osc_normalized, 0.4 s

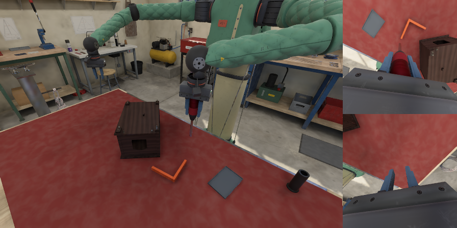R 801 -586 1041, 0 0 -100, 70 -71 0, 30. L 811 187 1090, 0 0 -100, 34 -94 0, 37. Base. Camera 1266 454 1434, -63 -53 -56, -65 76 1

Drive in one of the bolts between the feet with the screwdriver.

[0.002, -0.002, -0.003, 0.000, 0.000, 0.000, 0.45, 0.242, -0.504, 0.016, 0.000, 0.000, 0.000, 1.00, 0.000, 0.000, 0.000]
